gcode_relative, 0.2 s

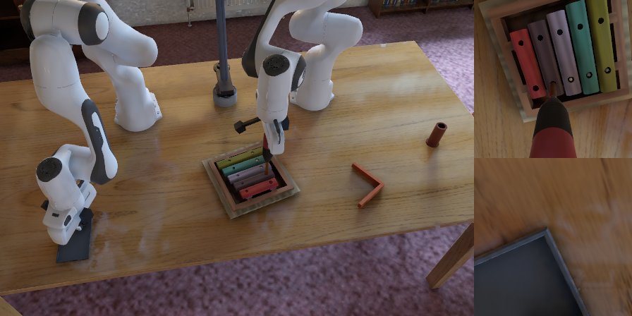R 524 -544 16, 0 0 -100, -91 42 0, 11. L 448 77 223, 0 0 -100, -100 0 0, 35. Camera 1261 -161 1137, -63 11 -77, 16 99 0

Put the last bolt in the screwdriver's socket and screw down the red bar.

T1 G91 G1 X0.8 Y1.5 Z0.0 A0.0 B0.0 C0.0 S21.0
T2 G91 G1 X0.0 Y0.0 Z0.0 A0.0 B0.0 C0.0 S25.3
